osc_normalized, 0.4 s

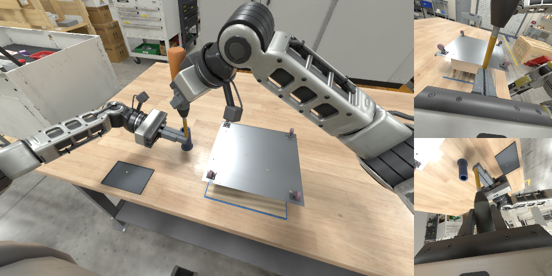R 429 169 291, 27 62 -73, -91 41 0, 34. L 429 181 155, 3 -97 -25, -100 -3 0, 2. Base. Head 16 46. Camera 118 22 511, 67 19 -72, 27 -96 0

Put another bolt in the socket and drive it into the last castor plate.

[0.000, 0.002, 0.000, 0.000, 0.000, -0.430, 1.00, 0.000, 0.000, 0.000, 0.000, 0.000, 0.000, 1.00, 0.000, 0.000, 0.000, 0.000, 0.000]
